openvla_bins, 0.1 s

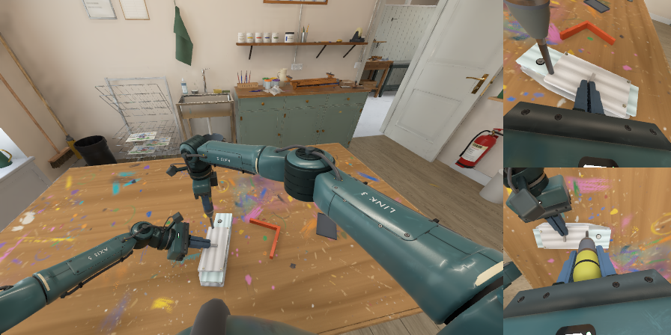R -151 116 601, 0 80 60, -21 -59 78, 34. L -160 269 624, 81 33 49, 23 59 -78, 3. Base. Camera 1405, 0 -80 -60

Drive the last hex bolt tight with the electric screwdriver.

128 128 128 128 128 128 0 128 128 128 128 128 128 15 128 128 128
